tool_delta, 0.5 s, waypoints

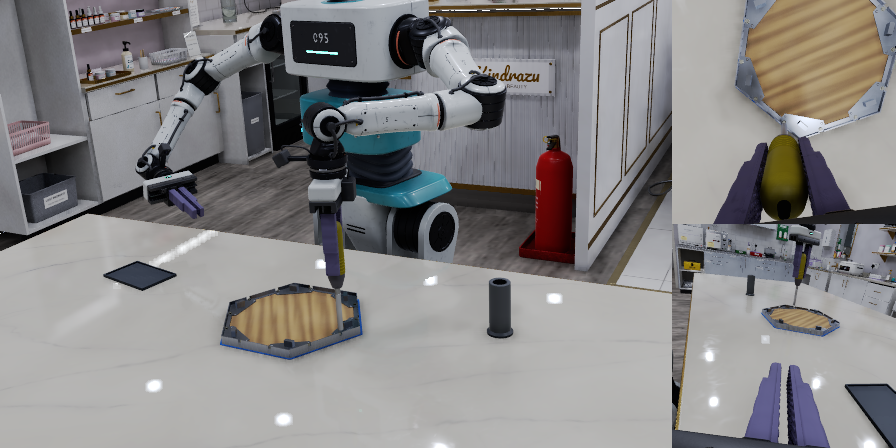R -385 628 1921, 57 23 -79, -81 0 -58, 8. L -43 569 1384, 0 100 0, 18 0 98, 34. Base. Camera 721, -2 34 94, 100 7 0

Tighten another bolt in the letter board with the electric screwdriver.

R500500500500500500501 L500500499500500500490 B499500500
